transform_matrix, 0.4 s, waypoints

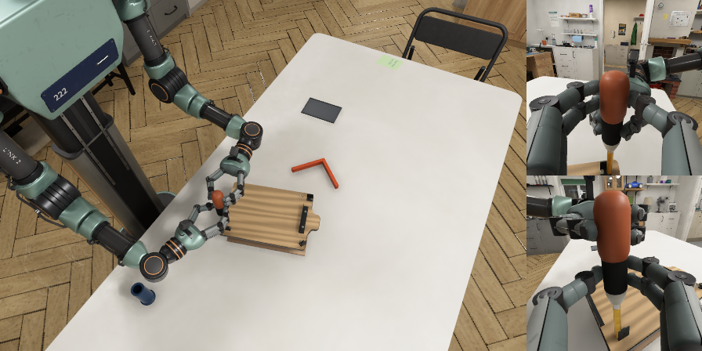R 475 -20 205, 20 98 -6, 98 -20 3, 22, tips 0 -19 144, 12 20 146, -12 20 146. L 475 -8 254, 15 -99 0, -99 -15 0, 28, tips 0 22 145, 12 -23 146, -12 -22 146. Base. Camera 866 -347 1088, -32 46 -83, 86 50 -5
right matrix: -0.014 0.980 0.196 0.475 0.060 -0.195 0.979 -0.020 0.998 0.025 -0.056 0.205; gripper: 0.022; thumb: 0.000 -0.019 0.144; index: 0.012 0.020 0.146; middle: -0.012 0.020 0.146
left matrix: -0.001 -0.989 0.150 0.475 -0.004 -0.150 -0.989 -0.008 1.000 -0.002 -0.004 0.254; gripper: 0.028; thumb: 0.000 0.022 0.145; index: 0.012 -0.023 0.146; middle: -0.012 -0.022 0.146
base: 0.000 0.000 0.000

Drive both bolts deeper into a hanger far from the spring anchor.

right matrix: -0.016 0.981 0.194 0.473 0.059 -0.193 0.979 -0.021 0.998 0.027 -0.055 0.206; gripper: 0.008; thumb: 0.000 0.011 0.128; index: 0.012 -0.006 0.135; middle: -0.012 -0.007 0.134
left matrix: -0.001 -0.989 0.150 0.475 -0.005 -0.150 -0.989 -0.008 1.000 -0.002 -0.005 0.255; gripper: 0.013; thumb: 0.000 -0.011 0.129; index: 0.012 0.003 0.135; middle: -0.012 0.004 0.136
